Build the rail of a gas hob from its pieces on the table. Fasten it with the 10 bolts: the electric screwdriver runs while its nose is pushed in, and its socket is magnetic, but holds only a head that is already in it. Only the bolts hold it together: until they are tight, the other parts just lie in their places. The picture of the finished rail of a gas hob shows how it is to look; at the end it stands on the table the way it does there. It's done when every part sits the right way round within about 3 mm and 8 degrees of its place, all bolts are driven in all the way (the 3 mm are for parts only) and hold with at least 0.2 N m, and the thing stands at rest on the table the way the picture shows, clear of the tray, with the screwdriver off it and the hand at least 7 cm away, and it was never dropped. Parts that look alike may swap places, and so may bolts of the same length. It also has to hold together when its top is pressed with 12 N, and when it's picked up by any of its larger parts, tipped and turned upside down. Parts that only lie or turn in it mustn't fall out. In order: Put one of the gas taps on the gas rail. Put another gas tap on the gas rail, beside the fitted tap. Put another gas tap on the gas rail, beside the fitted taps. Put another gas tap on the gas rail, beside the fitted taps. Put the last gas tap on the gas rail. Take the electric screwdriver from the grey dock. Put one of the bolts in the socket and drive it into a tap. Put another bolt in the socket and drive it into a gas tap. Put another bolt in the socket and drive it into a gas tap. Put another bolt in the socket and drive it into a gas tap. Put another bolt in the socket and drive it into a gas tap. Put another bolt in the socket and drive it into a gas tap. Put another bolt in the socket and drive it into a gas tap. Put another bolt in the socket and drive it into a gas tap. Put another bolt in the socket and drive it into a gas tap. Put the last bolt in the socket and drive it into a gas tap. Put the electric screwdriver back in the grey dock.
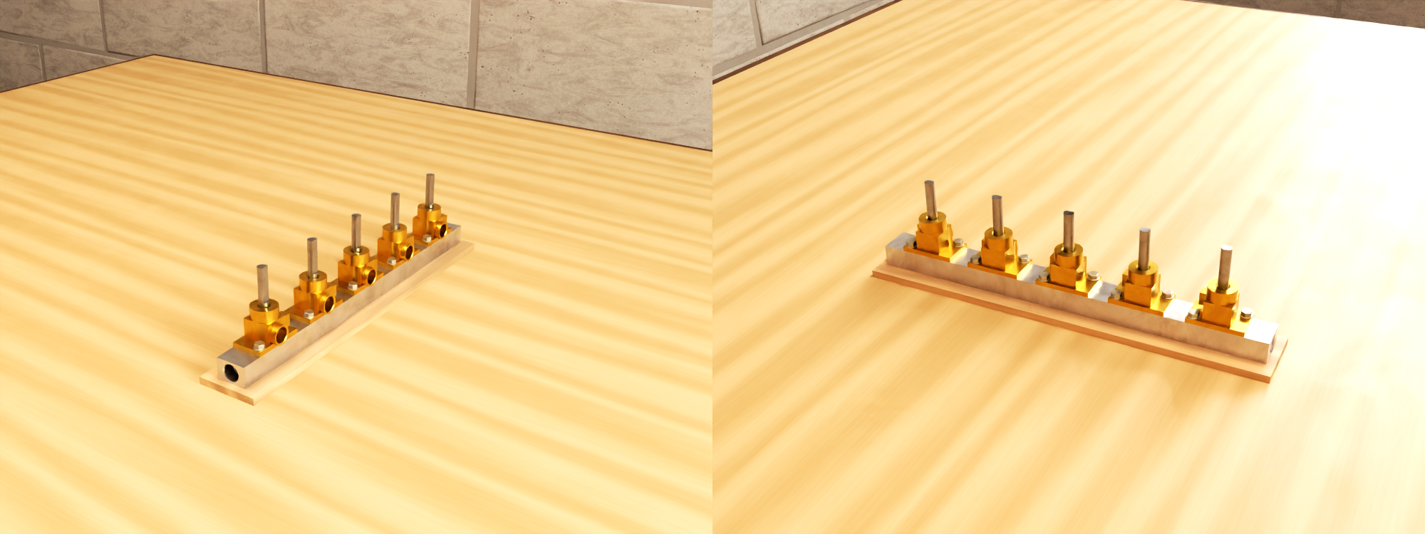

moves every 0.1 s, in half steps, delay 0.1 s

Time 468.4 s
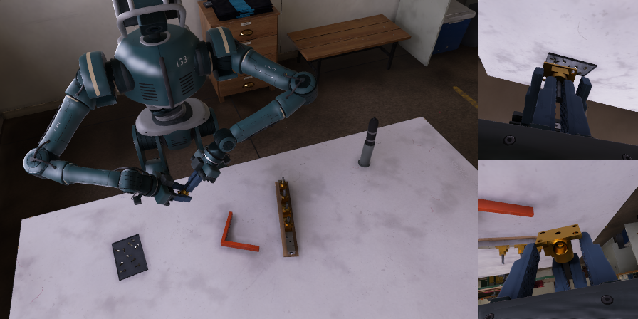C546 R446742453563571533454500589045e337700455 L445738455436570469545502411007e544674503

R487486494
R476474491
R464468481499500502500 L502500499500498500500
R457478468498500508500 L510500495506492500500
R453496456494502513466 L524500490516482501500
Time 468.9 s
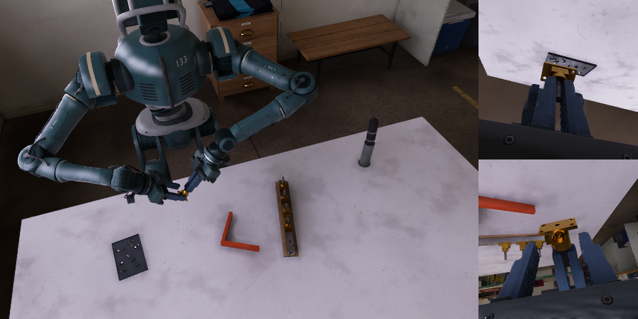C546 R439736449562572532454500589045e332695456 L445738455436571469546502411007e544674503

R449518447492502520500 L543502484529470502500e510482509
R450536443490502526500e500484492 L559504478537460503500
R451548439489504528500 L572506469545450503500
R454554438487504529500 L581506468548444502500
R454562438486504531500 L583508468548440502500
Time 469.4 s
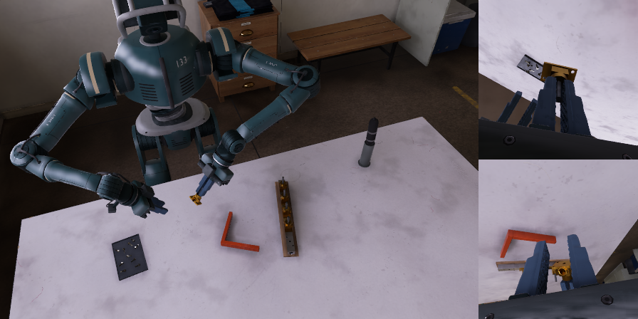C546 R426744434546586524456498590013e332692454 L460739448446579472574529439007e547669506

R454556436484504531500 L581504468544438501500
R453554436484504531500 L579504467542438498500
R452554437486504531500 L578504469541436496500
R448554436487504529500 L578506469539434495500
R448550436486504527500 L578506469535434494500
